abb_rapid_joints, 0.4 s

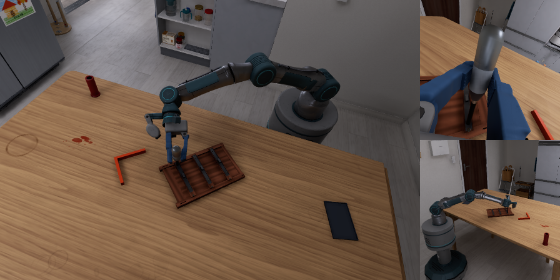R joints 54 64 45 74 73 77, 682 -519 149, 86 38 -35, 40 -92 -2, 29. Torso joints 11. Base. Camera 1109 -304 887, -60 -12 -79, -31 95 9
MoveAbsJ [54.4,63.8,44.8,73.6,72.8,76.7], vmax, fine, tool0;
g_MoveTo 28.9;
Set_torso [11.2];
Set_base [0.0,0.0,0.0];

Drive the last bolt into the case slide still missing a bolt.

MoveAbsJ [50.5,64.7,35.9,60.0,71.2,89.6], vmax, fine, tool0;
g_MoveTo 0.4;
